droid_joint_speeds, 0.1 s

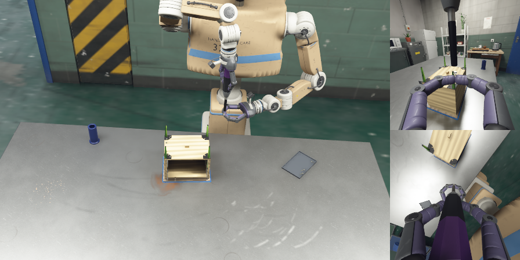R joints 128 2 -96 105 -71 37 -12, 284 -38 392, -4 4 -100, -87 -50 2, 26, tips 0 -26 145, 0 17 146. L joints -4 24 -45 112 -16 3 103, 288 -40 230, 42 -91 0, -91 -42 0, 0, tips 0 7 129, 0 -6 130. Torso joints 581. Base. Camera 1726 -138 1416, -75 -1 -66, -4 100 3

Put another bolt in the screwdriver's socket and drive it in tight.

[0.00, 0.00, 0.00, 0.00, 0.00, 0.00, 0.00, 0.91, 0.000, 0.000, 0.000, 0.000, 0.000, 0.000, 0.01, 0.00, 0.00, 0.07, 0.00, -0.07, 0.03, 1.00, 0.000, 0.000, 0.000, 0.000, 0.000, 0.000, 0.000, 0.000, 0.000, 0.00]
